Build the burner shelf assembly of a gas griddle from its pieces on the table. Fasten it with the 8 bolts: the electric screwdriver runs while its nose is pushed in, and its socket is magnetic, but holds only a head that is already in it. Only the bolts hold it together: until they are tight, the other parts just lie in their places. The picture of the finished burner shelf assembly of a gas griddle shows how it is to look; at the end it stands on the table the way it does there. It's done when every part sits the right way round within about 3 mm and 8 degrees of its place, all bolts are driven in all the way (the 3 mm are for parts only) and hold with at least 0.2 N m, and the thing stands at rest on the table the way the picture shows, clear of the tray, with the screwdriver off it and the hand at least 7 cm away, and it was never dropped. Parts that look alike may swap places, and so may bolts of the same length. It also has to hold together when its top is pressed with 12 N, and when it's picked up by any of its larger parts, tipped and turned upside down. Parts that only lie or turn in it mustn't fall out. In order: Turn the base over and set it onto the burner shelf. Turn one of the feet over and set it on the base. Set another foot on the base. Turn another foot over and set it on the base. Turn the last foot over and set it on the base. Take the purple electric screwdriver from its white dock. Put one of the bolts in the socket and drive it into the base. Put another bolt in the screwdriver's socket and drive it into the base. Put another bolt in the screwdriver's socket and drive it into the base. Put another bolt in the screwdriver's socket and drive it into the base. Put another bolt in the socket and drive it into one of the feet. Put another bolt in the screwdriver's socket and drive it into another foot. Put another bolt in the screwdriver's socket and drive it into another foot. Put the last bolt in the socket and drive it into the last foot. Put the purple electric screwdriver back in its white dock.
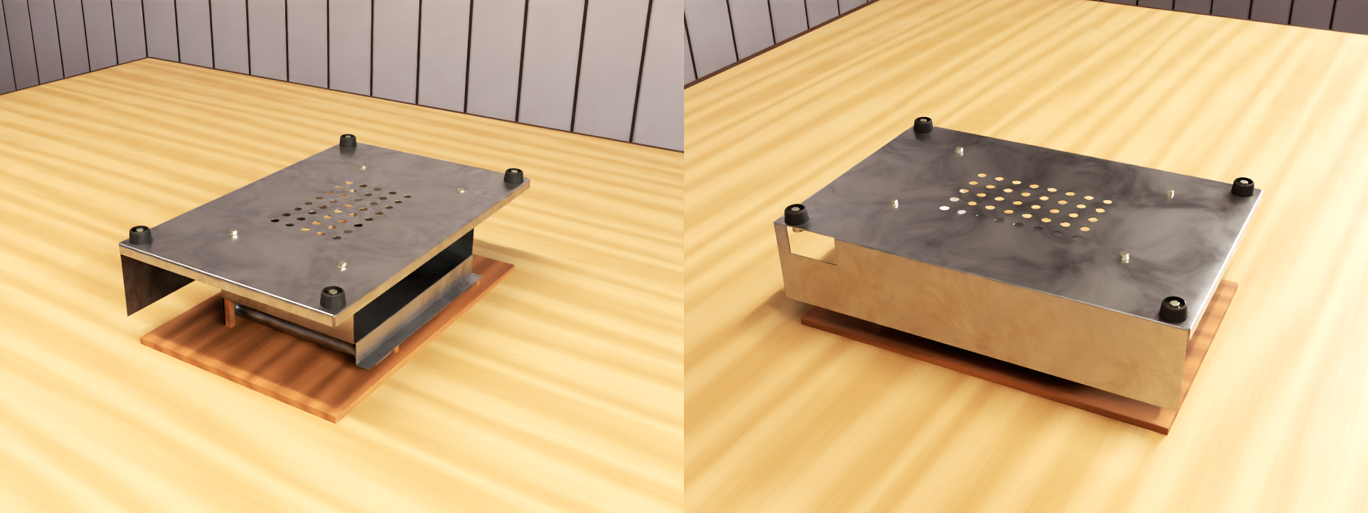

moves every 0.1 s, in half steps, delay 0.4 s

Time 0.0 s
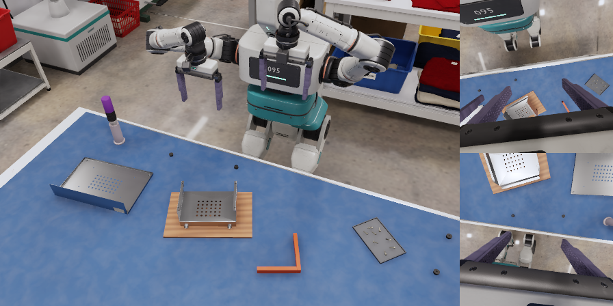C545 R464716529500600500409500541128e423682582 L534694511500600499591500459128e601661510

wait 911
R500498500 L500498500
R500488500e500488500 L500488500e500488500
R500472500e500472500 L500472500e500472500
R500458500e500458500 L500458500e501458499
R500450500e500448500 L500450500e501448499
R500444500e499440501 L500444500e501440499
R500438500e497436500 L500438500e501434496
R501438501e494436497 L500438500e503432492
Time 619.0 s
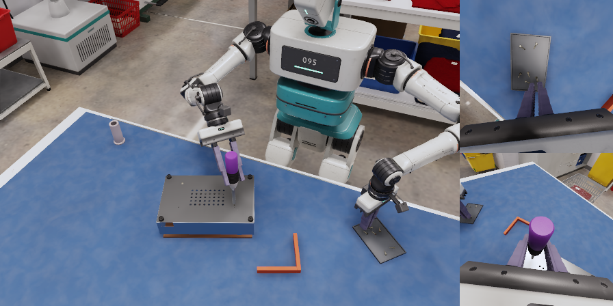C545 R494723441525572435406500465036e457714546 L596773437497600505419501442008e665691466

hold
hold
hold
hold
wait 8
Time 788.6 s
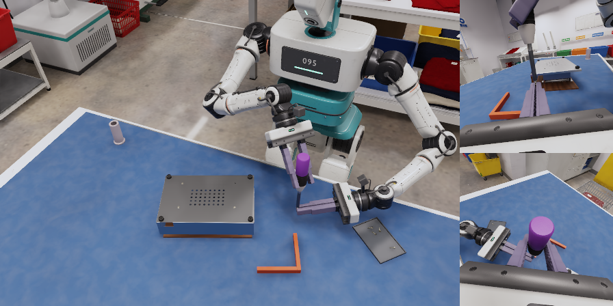C545 R543720435525571434406500465036e479711523 L541755440401510491491500600002e665739494

R501510501
R501510501
hold
R501508501
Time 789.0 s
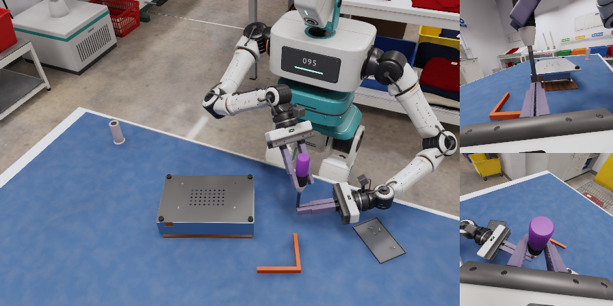C545 R543721435525571434406500465036e479712524 L541755440401510491491500600001e665738494

hold
hold
R501502501
R501498501
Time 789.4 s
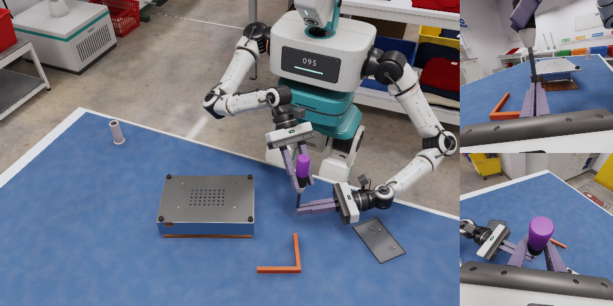C545 R543721435525571434406499465036e479712524 L541755440401510491491500600002e665739494

R501496501
R501496501
hold
hold
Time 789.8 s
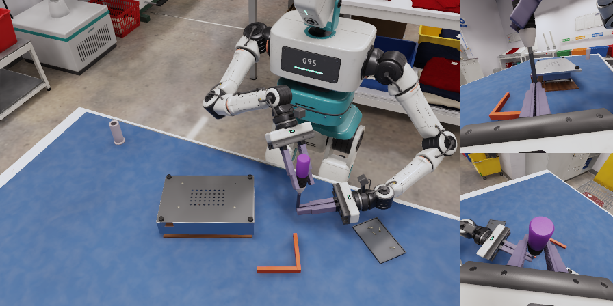C545 R543721435524571434406499465036e479712524 L541755440401510491491500600002e665739494

hold
hold
hold
hold
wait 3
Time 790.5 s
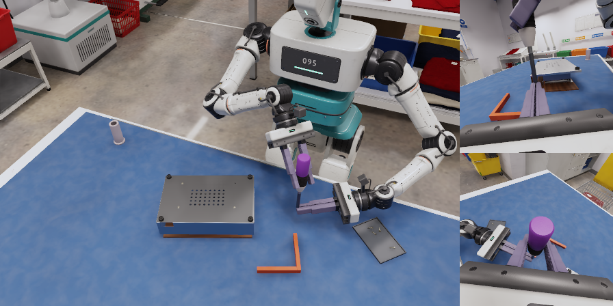C545 R543721435524571434406499465036e479711523 L541754440401510491491500600001e665739494

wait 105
L499500501500500500519
hold
hold
hold
L500500500
hold
R497494500 L506500500
R496484501 L518500502
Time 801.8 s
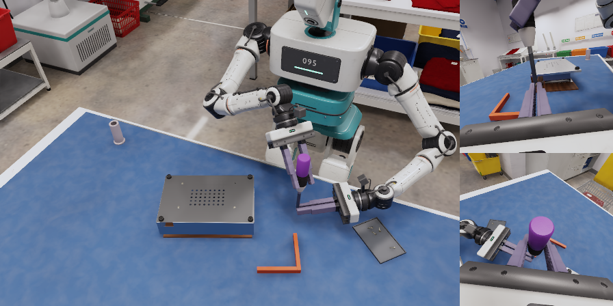C545 R544721435524571434406500465036e479711523 L540754440401510491491500600016e665739494

R487474507 L531502500504498499500
R469472520 L541506488516498496500
R447478532 L541508468530496493500
R428494546 L534514446547492485500
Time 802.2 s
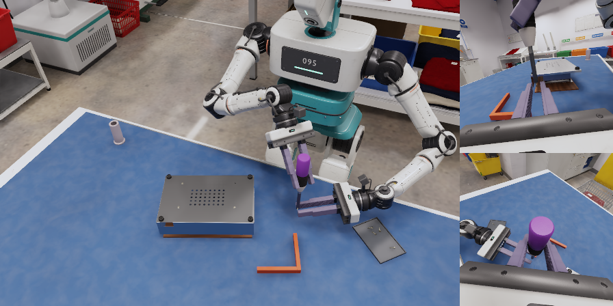C545 R543720435525571435406500465036e479711523 L541754440401510491491500600020e665739494

R418504556 L529516432561486479500
R415506559 L532516429564478473500
R416504558e437510570 L537518435561472471500
R418502556 L541516439554466469500
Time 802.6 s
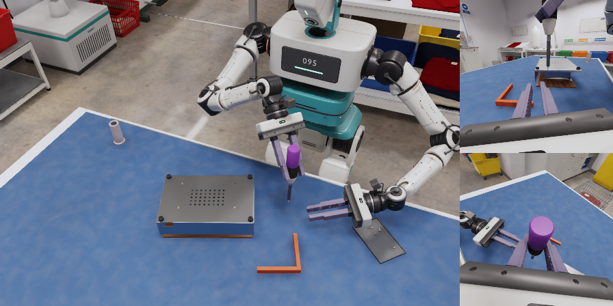C545 R535715440525571434406500465036e474710526 L550756435402516490488483598020e670734494

R422502555 L540514446547462468489
R429500551 L538508456537458472500
R436500546 L537506466531456475500
R443504539 L536504473528456478500
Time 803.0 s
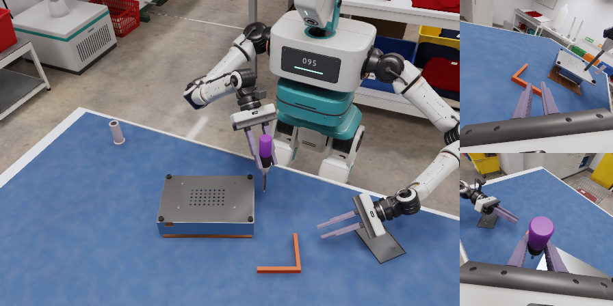C545 R516717453525571434406500465036e460714540 L557760420409540487465446577020e672718480

R456510529500500500500 L537500475526452480500
R467512521 L537498478524450482500
R480514514 L541496479524444482500
R491514506 L545496480524440482500
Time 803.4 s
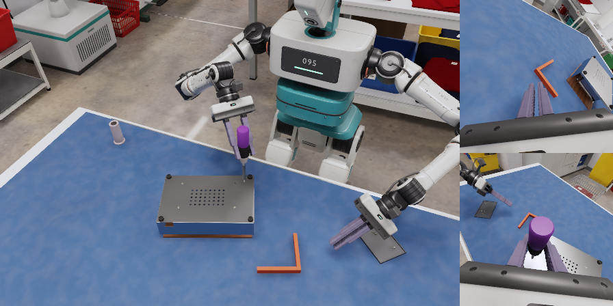C545 R501717463525571434406500465036e451715556 L566762411427563475433440544009e673704475

R500510500 L548496486524436485500e483492483
R500506500 L548498492524436487500
R500504500 L551502500527436490500
R499502499 L555506510531434492500
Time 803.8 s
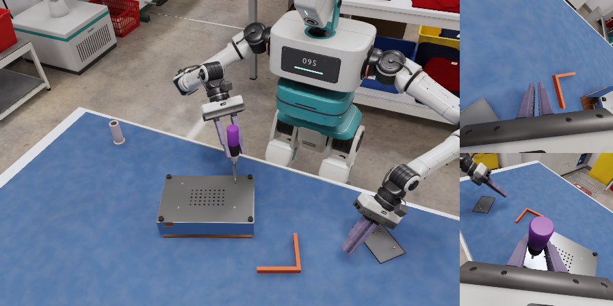C545 R494721467525571434407500464036e448716565 L575761406449578463416446503009e672700473

L562510520534434492500
L566516527537436495500
L572516536541438496500
L576518543544440499500
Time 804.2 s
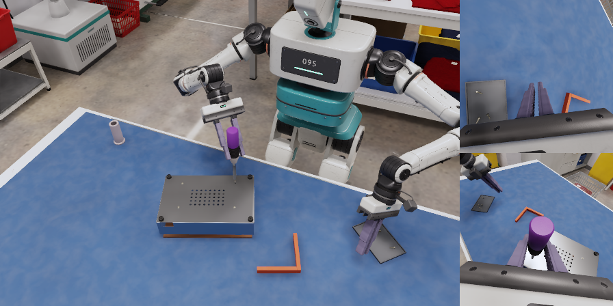C545 R494722467525571434406500465036e448717566 L586761405476589461423458452009e668699469

L569524544538448502500
L556532543533456502500
L537534531521470502500
L517532517508488500500
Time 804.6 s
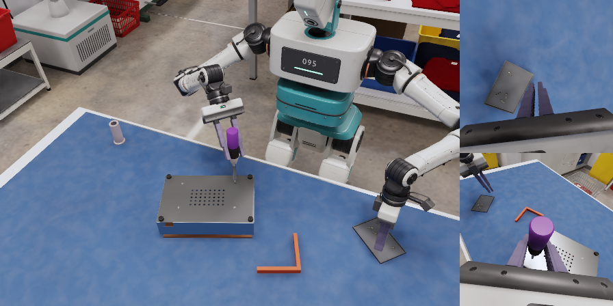C545 R494722467525571434406500465036e448717566 L601764412494598482456481412009e666699468

L504520507
L500506500500500500500
L500502500
hold
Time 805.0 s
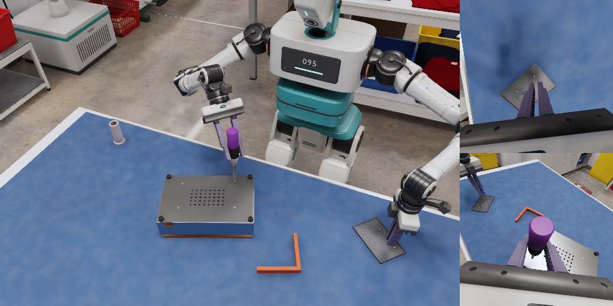C545 R494722467525571434407500465036e448717566 L611771420495600501483500401009e670699470

hold
hold
hold
hold
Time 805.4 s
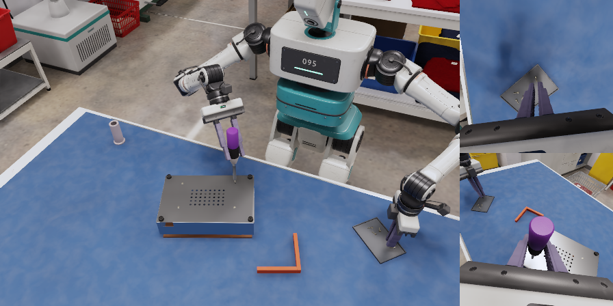C545 R494722467525571434406500465036e448717566 L612773420495600501483500401009e670700471

hold
hold
hold
hold
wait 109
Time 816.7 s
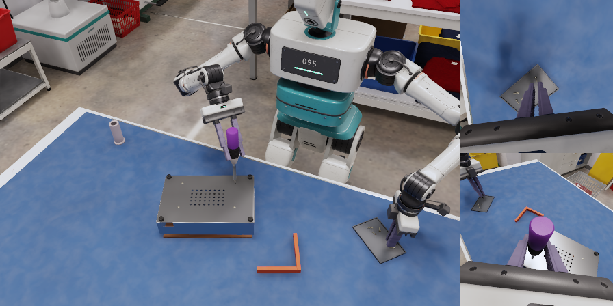C545 R494722467525571434406500465036e448717566 L612773420495600501483500401009e670700471

hold
hold
hold
hold
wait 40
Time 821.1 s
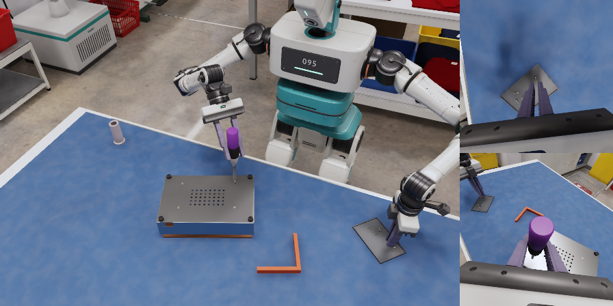C545 R494722467525571434406500465036e448717566 L612773420495600501483500401009e670700471

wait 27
R501500499
R501502499
R500504500
R500506500
R500506500
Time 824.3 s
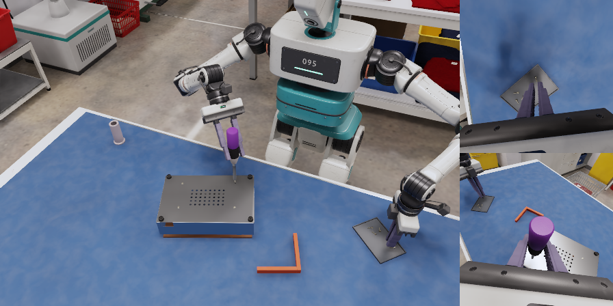C545 R494722467525571434406500465036e448717566 L612773420495600501483500401009e670700471

R500506500
hold
hold
hold
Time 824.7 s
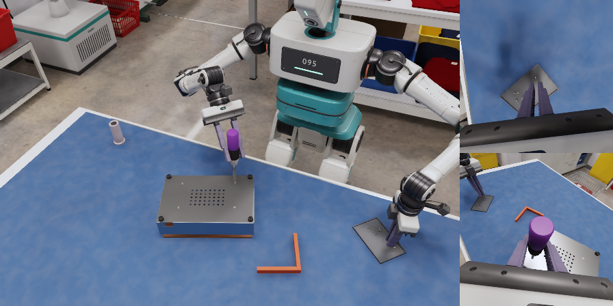C545 R494724467525571434406500465036e448718566 L612773420495600501483500401009e670700471

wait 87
R500500500 L500504500500498500500
R501504501 L501510499500496500500
R501506501 L501518499500494500500
R501506501 L503522497500494500500
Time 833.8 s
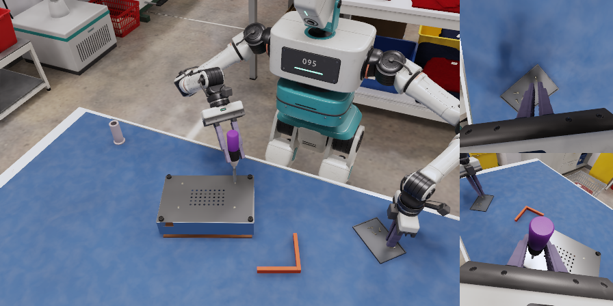C545 R494725467525571434406500465036e448719566 L612773420495600501483500401009e670700471

L503522497500496500500
R500504500 L501518499
L500512500500498500500
L499506499
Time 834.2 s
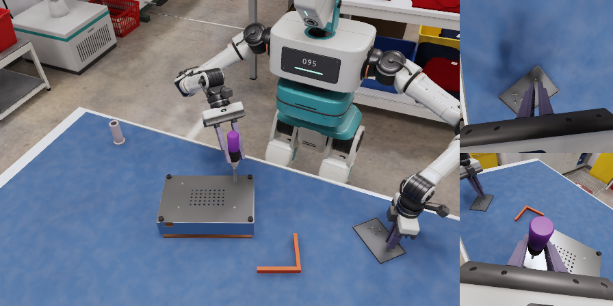C545 R494726466525571434406500465036e448719567 L612776420495600501486500401009e670700471

L499504499
hold
hold
hold
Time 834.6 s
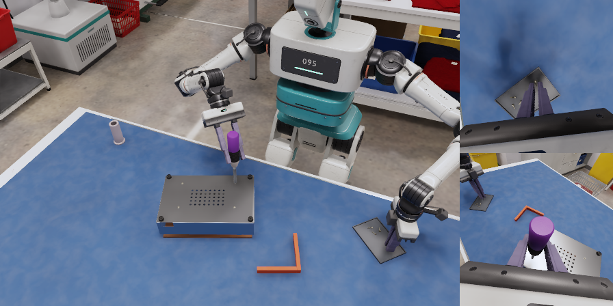C545 R494726467525571434406500465036e448719567 L612779420495600501488500401009e669702471

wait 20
R500504500 L500502500500500500491
R499504501
hold
hold
hold
R500506500
hold
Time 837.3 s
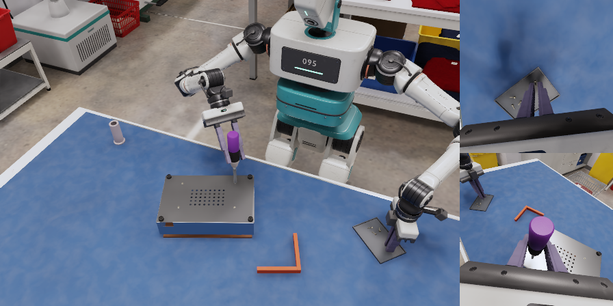C545 R494726467525571434406500465036e448719567 L612779420495600501488500401002e669702471

R500508500
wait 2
R500508500
hold
R500510500
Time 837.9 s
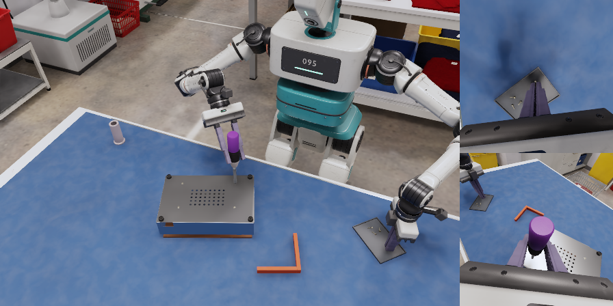C545 R494726467525571434406500465036e448719567 L612779420495600501488500401002e669702471

hold
R500510500
hold
hold
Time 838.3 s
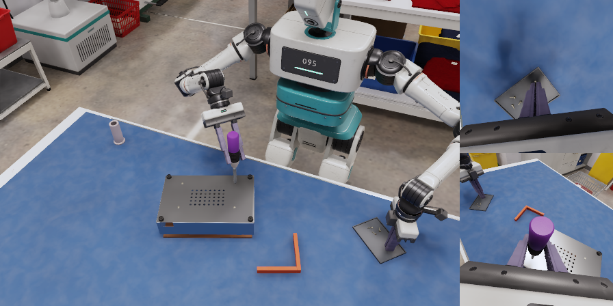C545 R494726467525571434406500465036e448720567 L612779420495600501488500401002e669702471

hold
hold
hold
hold
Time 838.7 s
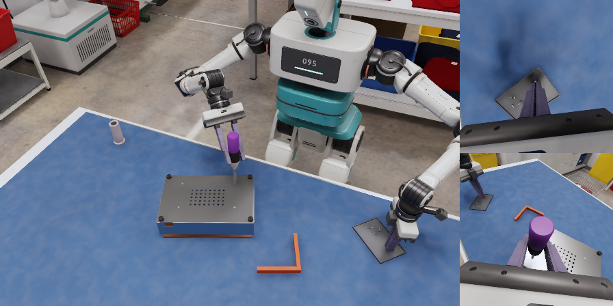C545 R494727467525571434406499465036e448720568 L612779420495600501488500401002e669702471

hold
hold
hold
hold
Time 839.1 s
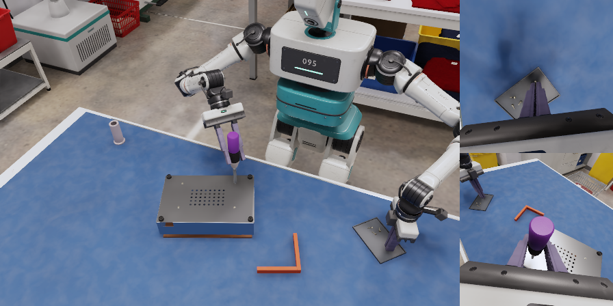C545 R494727467525571434407499465036e448720568 L612779420495600501488500401002e669702471

hold
hold
hold
hold
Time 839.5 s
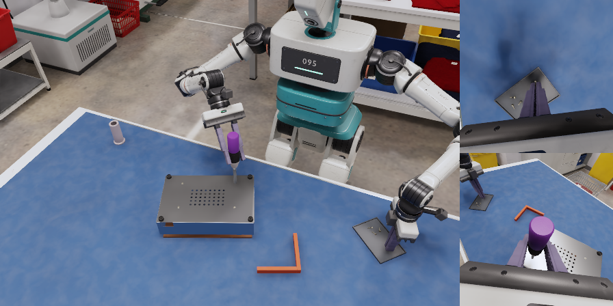C545 R494727467525571434406500465036e448720568 L612779420495600501488500401002e669702471

hold
hold
hold
hold
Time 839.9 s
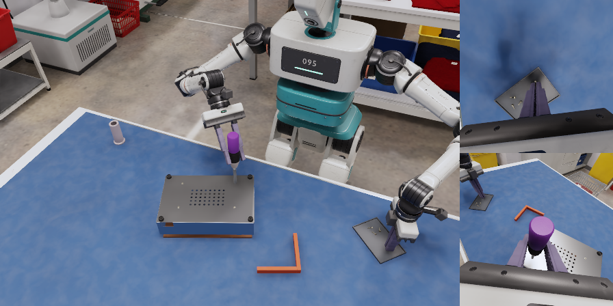C545 R494727467525571434407500465036e448720568 L612779420495600501488500401002e669702471

hold
hold
hold
hold
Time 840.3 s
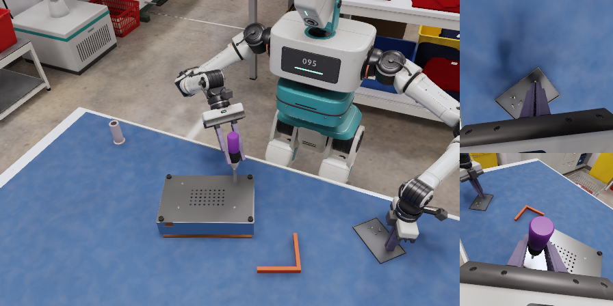C545 R494727467525571434407500465036e448720568 L612779420495600501488500401002e669702471

hold
hold
hold
hold
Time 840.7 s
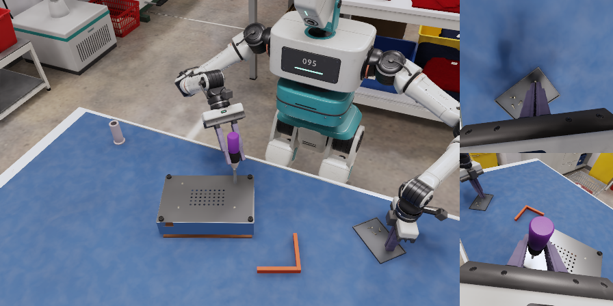C545 R494727467525571434406500465036e448720568 L612779420495600501488500401002e669702471

hold
hold
hold
hold
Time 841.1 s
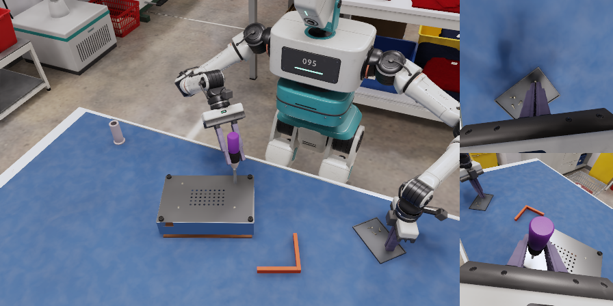C545 R494727467525571434406500465036e448720568 L612779420495600501488500401002e669702471

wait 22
L500498500
L500488500
R499506501 L494472500500504500500
L482458504494512500500
R500508500 L465452513489524500500e501482499
L441454517482540501500
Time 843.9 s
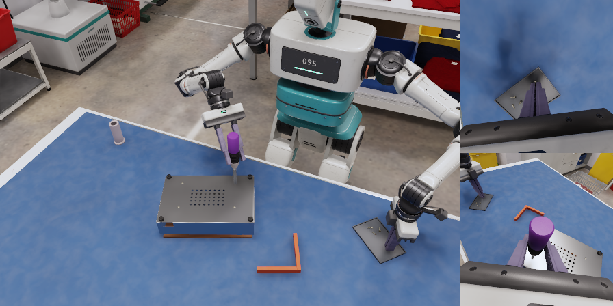C545 R494727467525571434406500465036e448720568 L612779420495600501488500401002e669702471

L421460519476554501500
L411466521473562501500
R499508501 L409468525472562500500
R500508503 L407470525472562500500
